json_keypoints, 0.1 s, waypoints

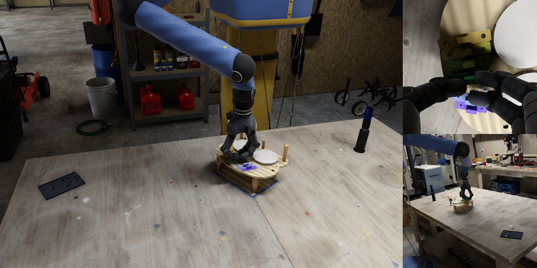R 652 -330 112, 0 0 -100, -25 97 0, 5, tips 0 -16 158, 15 16 160, -15 8 159. Base. Camera 1607 -702 793, -84 20 -50, 23 97 0
{"arm": {"points": [651.5, -330.5, 232.3, 654.7, -342.6, 112.2, 648.5, -318.2, 112.3], "thumb": [0.0, -15.7, 158.4], "index": [15.2, 15.6, 160.4], "middle": [-15.2, 8.2, 159.1]}, "base": [0.0, 0.0, 0.000]}

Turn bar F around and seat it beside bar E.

{"arm": {"points": [651.9, -328.3, 225.9, 655.2, -337.5, 105.9, 649.1, -318.5, 105.9], "thumb": [0.0, -14.2, 157.4], "index": [15.2, 13.1, 159.2], "middle": [-15.2, 8.1, 159.2]}, "base": [0.3, 0.2, 0.000]}
